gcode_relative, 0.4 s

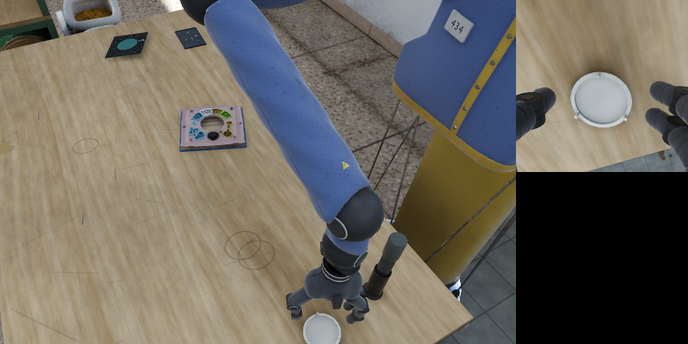R 586 193 830, 2 2 -100, -91 42 -1, 95, tips 0 -59 177, 15 58 178, -15 58 178. Base. Camera 889 438 1696, -32 -58 -75, -88 47 1

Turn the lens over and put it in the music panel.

G91 G1 X4.6 Y10.9 Z-8.8 A-0.5 B0.4 C-11.6 S39.6
M100 (thumb) 0.0 31.2 -5.1
M100 (index) 0.0 -25.2 -3.0
M100 (middle) 0.0 -25.2 -3.0
